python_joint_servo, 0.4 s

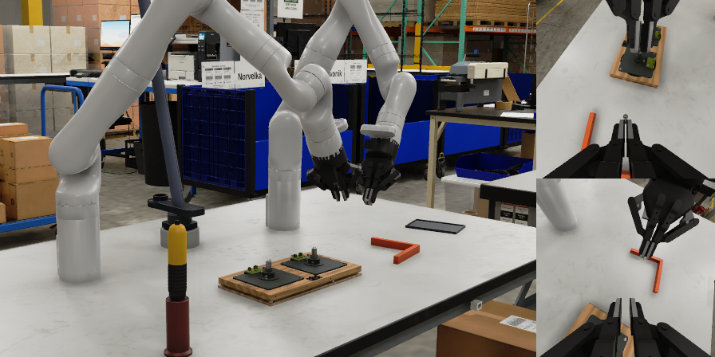R joints 41 37 6 91 -52 51 -60, 408 150 942, -17 58 -80, 87 47 16, 11. L joints -45 25 -26 128 -40 41 128, 393 287 911, 15 -56 -81, -96 -26 0, 2. Camera 1469 -1156 1275, -69 70 -18, 71 71 1
right.servo_j([0.709, 0.644, 0.102, 1.596, -0.915, 0.884, -1.052])
right.gripper.move(0.011)
left.servo_j([-0.788, 0.436, -0.458, 2.227, -0.695, 0.713, 2.242])
left.gripper.move(0.002)

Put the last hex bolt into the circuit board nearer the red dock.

right.servo_j([0.771, 0.745, 0.089, 1.493, -1.042, 0.842, -1.308])
left.servo_j([-0.785, 0.443, -0.458, 2.223, -0.695, 0.714, 2.244])
left.gripper.move(0.000)
